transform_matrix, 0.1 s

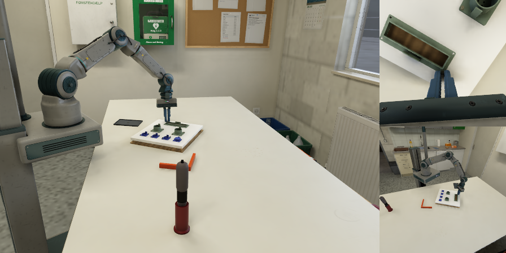R 635 75 47, -7 -15 -99, -90 43 0, 6. Base. Camera -253 -1186 569, 60 72 -34, 77 -64 2
matrix: -0.426 -0.902 -0.071 0.635 -0.889 0.432 -0.151 0.075 0.167 -0.001 -0.986 0.047; gripper: 0.006
base: 0.000 0.000 0.000

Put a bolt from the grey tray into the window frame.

matrix: -0.426 -0.902 -0.071 0.635 -0.890 0.431 -0.150 0.075 0.166 -0.001 -0.986 0.045; gripper: 0.021
